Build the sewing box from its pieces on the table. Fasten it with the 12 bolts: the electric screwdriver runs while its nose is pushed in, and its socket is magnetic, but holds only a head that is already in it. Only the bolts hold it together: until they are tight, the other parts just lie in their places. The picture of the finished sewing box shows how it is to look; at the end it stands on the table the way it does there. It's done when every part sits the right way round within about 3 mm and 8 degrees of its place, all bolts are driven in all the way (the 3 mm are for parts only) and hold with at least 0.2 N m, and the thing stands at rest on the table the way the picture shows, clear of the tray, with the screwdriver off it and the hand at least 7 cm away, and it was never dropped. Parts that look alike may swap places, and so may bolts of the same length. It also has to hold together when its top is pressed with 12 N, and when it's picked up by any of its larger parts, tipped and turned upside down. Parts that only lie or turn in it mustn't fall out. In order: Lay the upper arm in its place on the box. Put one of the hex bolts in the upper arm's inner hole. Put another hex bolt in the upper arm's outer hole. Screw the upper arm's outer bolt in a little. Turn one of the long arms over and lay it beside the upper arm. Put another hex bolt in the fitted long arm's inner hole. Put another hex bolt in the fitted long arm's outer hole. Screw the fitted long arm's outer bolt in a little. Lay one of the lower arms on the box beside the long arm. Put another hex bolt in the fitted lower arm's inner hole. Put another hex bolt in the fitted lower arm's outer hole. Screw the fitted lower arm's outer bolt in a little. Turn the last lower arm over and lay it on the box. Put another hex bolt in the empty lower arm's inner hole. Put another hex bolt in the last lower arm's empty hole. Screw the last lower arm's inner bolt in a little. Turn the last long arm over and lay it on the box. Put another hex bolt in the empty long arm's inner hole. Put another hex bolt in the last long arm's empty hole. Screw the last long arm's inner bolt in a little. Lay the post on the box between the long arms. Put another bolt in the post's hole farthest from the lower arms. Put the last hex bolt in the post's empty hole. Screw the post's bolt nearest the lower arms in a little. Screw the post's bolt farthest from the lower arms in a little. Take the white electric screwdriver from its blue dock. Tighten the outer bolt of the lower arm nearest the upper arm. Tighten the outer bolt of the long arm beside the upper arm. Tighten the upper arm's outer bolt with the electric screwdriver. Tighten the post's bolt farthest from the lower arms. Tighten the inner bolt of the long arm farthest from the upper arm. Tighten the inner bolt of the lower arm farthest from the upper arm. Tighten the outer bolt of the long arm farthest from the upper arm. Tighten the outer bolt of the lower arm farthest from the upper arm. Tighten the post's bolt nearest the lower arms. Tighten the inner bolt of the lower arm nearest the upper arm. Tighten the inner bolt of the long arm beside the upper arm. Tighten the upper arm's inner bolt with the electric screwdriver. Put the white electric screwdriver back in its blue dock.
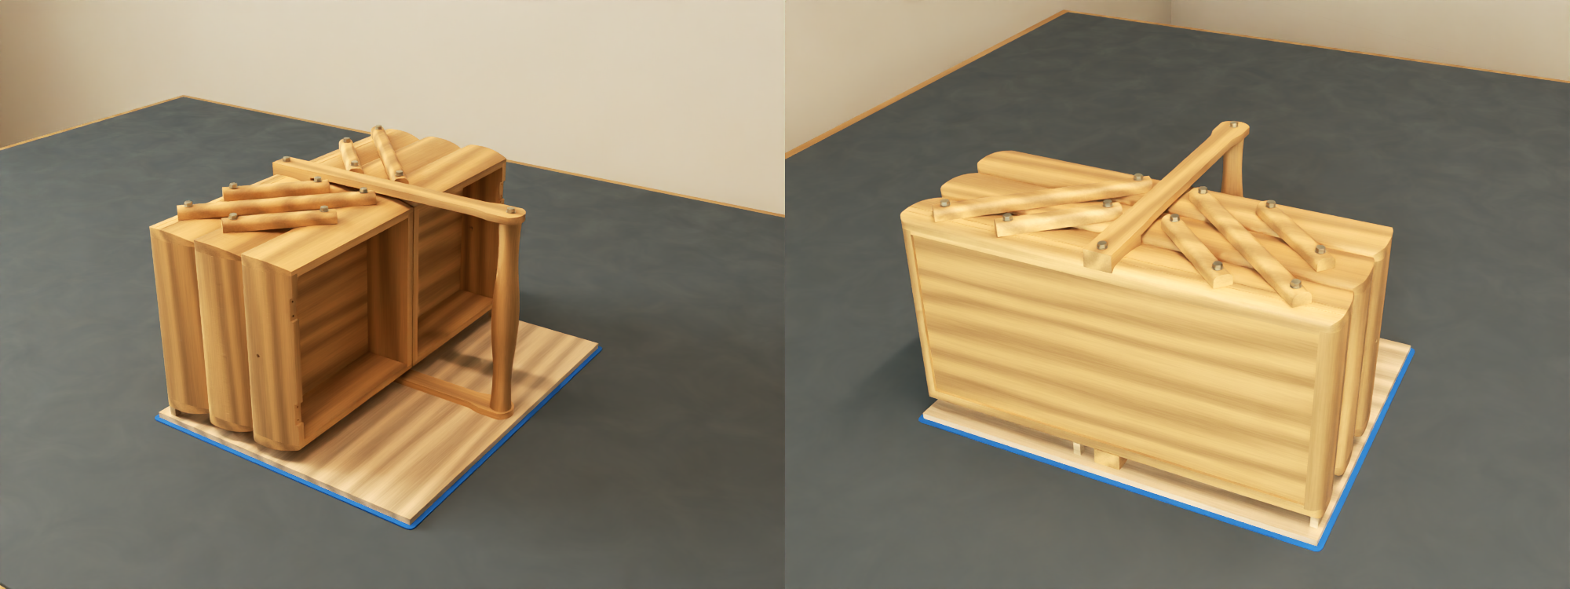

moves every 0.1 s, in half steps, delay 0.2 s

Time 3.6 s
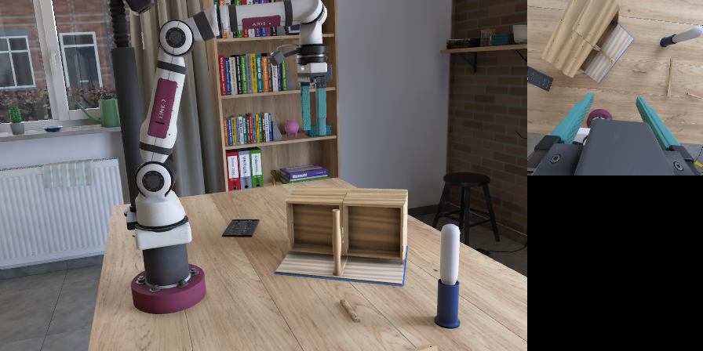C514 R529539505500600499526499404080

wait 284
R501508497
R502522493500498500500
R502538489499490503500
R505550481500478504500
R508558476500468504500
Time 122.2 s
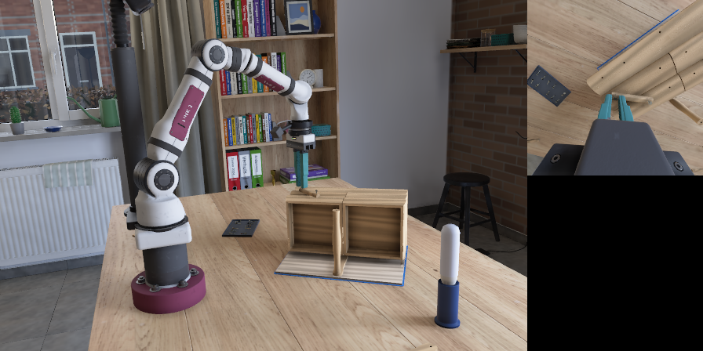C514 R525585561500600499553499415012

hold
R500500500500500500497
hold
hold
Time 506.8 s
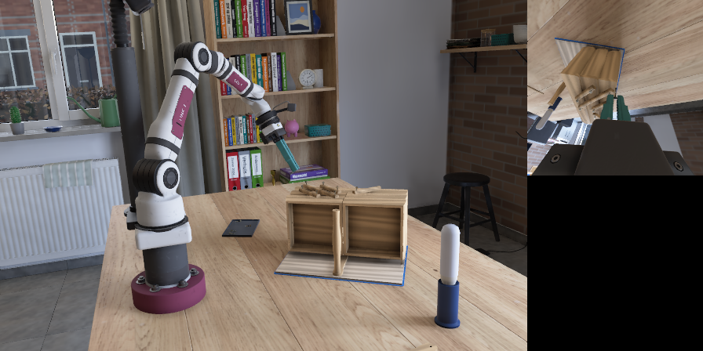C514 R525577576547586478531508595006

R573484456484522470500
R572486454484522470500
R571490455483522468500
R569492456483520468500
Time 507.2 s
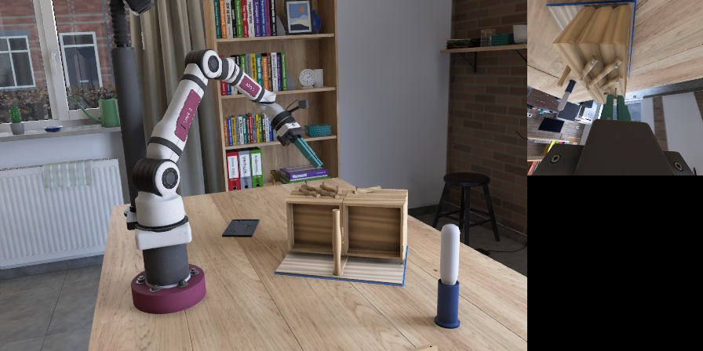C514 R538573568557574463545510589006

R566496459483518468500
R564502460483518468500
R560506461483516468500
R554508462483514468500
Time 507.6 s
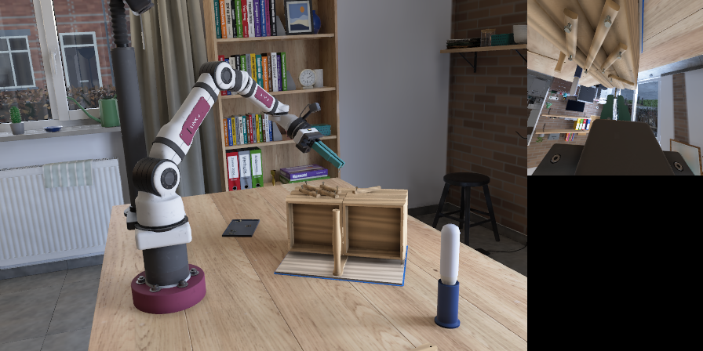C514 R554572558564553444562507578006

R544514470484510470500
R532520477483506474500
R519522484489504483500
R510522492493502492500
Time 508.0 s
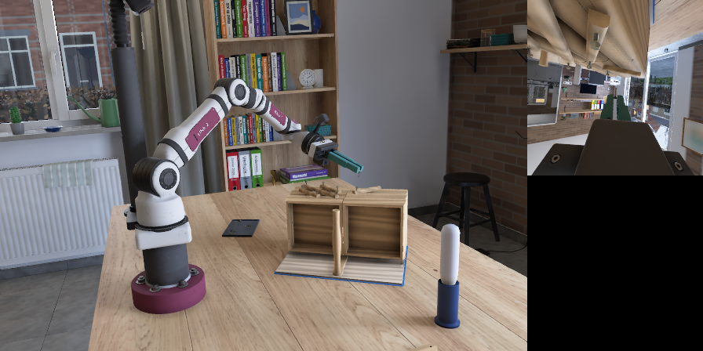C514 R564574552567534434569502572006

R503516497497500497500
hold
hold
hold
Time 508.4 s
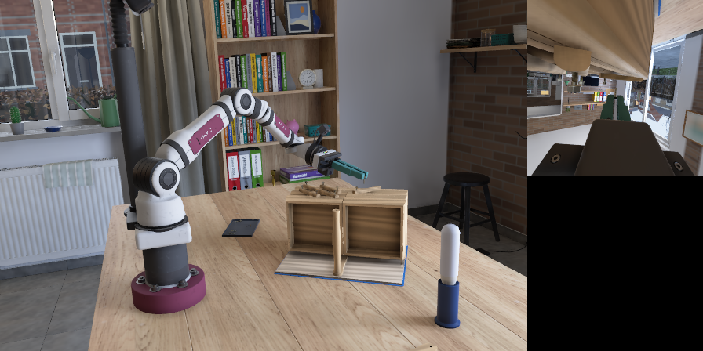C514 R566578550569524431571501571006

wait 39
R508500503
R519504510
R529506512
R533504513
